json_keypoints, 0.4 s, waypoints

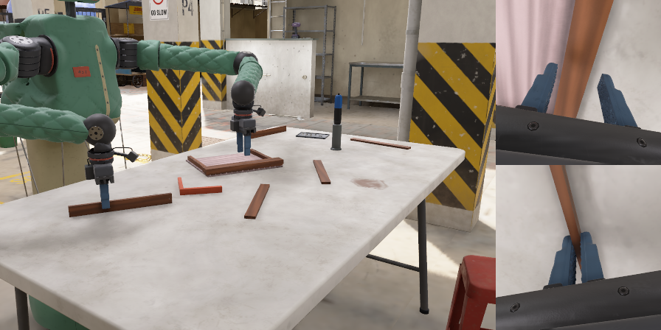R 727 -406 26, -1 0 -100, 85 -53 0, 8. L 802 149 77, 0 1 -100, 88 -48 0, 48. Base. Camera 1755 -1153 470, -56 78 -27, 81 58 0
{"right": {"points": [727.9, -405.6, 145.8, 715.4, -398.4, 25.8, 738.9, -413.0, 25.7]}, "left": {"points": [801.4, 148.2, 197.3, 831.7, 132.6, 77.2, 771.6, 165.3, 77.3]}, "base": [0.0, 0.0, 0.000]}

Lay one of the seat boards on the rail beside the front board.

{"right": {"points": [726.4, -404.3, 162.7, 718.2, -399.4, 42.7, 735.6, -410.0, 42.8]}, "left": {"points": [809.1, 135.8, 209.7, 834.7, 119.1, 88.7, 773.0, 148.9, 90.9]}}
